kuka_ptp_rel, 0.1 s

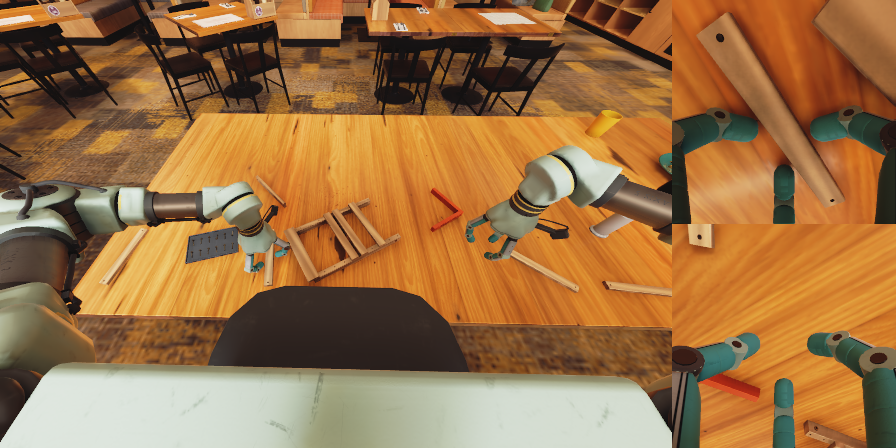R joints 75 71 -84 115 -129 102 73, 408 -381 90, 0 0 -100, -50 87 0, 45, tips 0 -31 147, 26 15 147, -26 15 147. L joints 74 47 -99 118 -137 92 -34, 402 209 3, 0 -1 -100, 15 -99 1, 46, tips 0 31 133, 27 -15 133, -27 -15 133. Torso joints 329. Base. Camera 98 1 594, 59 1 -81, 2 -100 0

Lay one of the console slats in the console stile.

R: GRIP(45.5)
L: GRIP(39.6)
L: SET_thumb({thumb_x 0.0, thumb_y -5.0, thumb_z -0.6})
L: SET_index({index_x -4.7, index_y 2.5, index_z -0.1})
L: SET_middle({middle_x 5.4, middle_y 2.7, middle_z -0.2})
